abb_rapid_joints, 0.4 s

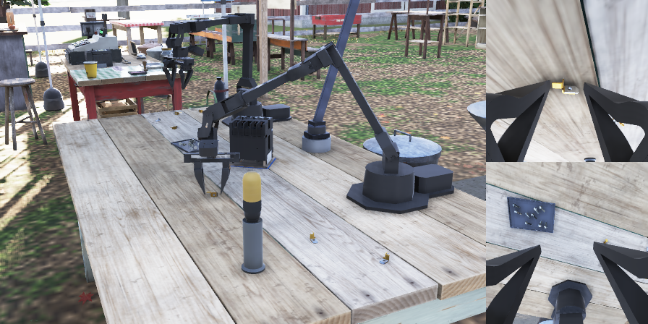R joints 20 -3 97 -1 84 0, 388 -351 207, 4 0 -100, 35 -94 1, 66. L joints 33 32 86 -15 65 -75, 477 253 17, 10 21 -97, -91 42 0, 42. Camera 897 1484 525, -36 -88 -31, -92 39 -2
T_ROB_R: MoveAbsJ [20.3,-3.2,97.0,-0.5,84.3,-0.4], vmax, fine, tool0;
T_ROB_R: g_MoveTo 66.0;
T_ROB_L: MoveAbsJ [33.3,31.6,85.8,-15.0,65.4,-75.1], vmax, fine, tool0;
T_ROB_L: g_MoveTo 42.1;

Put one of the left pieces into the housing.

T_ROB_L: MoveAbsJ [33.3,31.6,85.9,-15.1,65.2,-75.3], vmax, fine, tool0;
T_ROB_L: g_MoveTo 27.8;
